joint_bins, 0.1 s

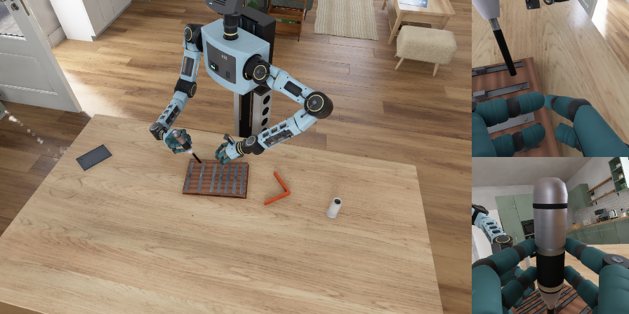R joints 22 -4 -25 65 117 -70 5, 463 130 178, -4 95 32, 96 12 -25, 26, tips 19 -21 130, 19 21 131, -19 21 131, -19 -21 130. L joints 39 96 -84 129 150 -18 -12, 339 207 79, 35 -74 -58, -91 -42 0, 0, tips 1 0 132, 19 -13 105, -19 -13 106, -19 13 106. Torso joints 670. Base. Camera 914 935 1166, -44 -46 -77, -72 69 -1

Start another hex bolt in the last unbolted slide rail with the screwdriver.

139 125 124 120 121 131 125 25 128 128 128 128 128 128 128 128 128 128 128 128 128 128 128 128 128 128 128 0 128 128 128 128 128 128 128 128 128 128 128 128 128 128 128 128
